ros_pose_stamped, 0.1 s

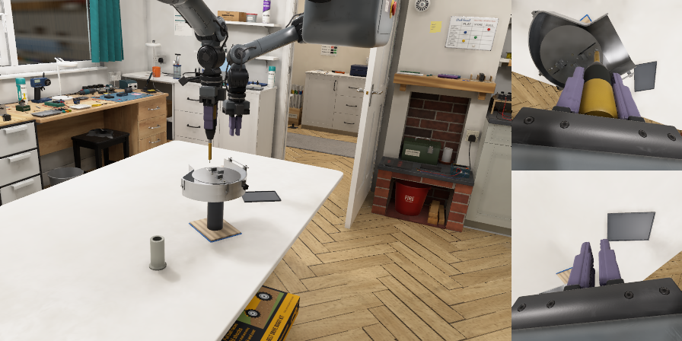R 451 -285 252, 1 1 -100, -71 -71 -1, 13. L 408 -18 342, -1 -1 -100, 25 -97 0, 36. Base. Camera -238 1133 652, 36 -87 -33, -91 -40 6
right_pose: {position: {x: 0.4507, y: -0.2853, z: 0.2521}, orientation: {x: -0.924, y: 0.382, z: -0.001, w: 0.006}}
right_gripper: {position: 0.0126}
left_pose: {position: {x: 0.4079, y: -0.0179, z: 0.3418}, orientation: {x: 0.992, y: 0.126, z: -0.005, w: 0.002}}
left_gripper: {position: 0.0361}
base: {forward: 0.0000, left: 0.0000, turn_left: 0.000}

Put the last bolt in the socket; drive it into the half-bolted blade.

right_pose: {position: {x: 0.4502, y: -0.2877, z: 0.2521}, orientation: {x: -0.921, y: 0.389, z: 0.000, w: -0.001}}
left_pose: {position: {x: 0.4079, y: -0.0180, z: 0.3427}, orientation: {x: 0.992, y: 0.125, z: -0.004, w: 0.001}}
left_gripper: {position: 0.0274}
